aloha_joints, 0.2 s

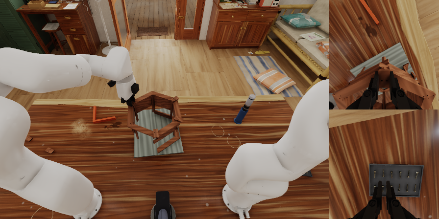R joints -8 5 -53 148 -10 21 49, 246 -697 65, -4 -19 -98, -98 18 1, 8. L joints 19 0 3 122 0 58 87, 485 152 201, 0 0 -100, 90 -43 0, 21. Camera -83 -3 804, 64 -2 -77, -4 -100 0
[0.339, -0.004, 0.056, 2.126, 0.001, 1.013, 1.519, 0.24, -0.131, 0.081, -0.932, 2.580, -0.178, 0.367, 0.859, 0.09]

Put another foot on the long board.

[0.340, -0.004, 0.057, 2.124, 0.001, 1.016, 1.521, 0.00, -0.131, 0.081, -0.932, 2.580, -0.179, 0.367, 0.859, 0.10]
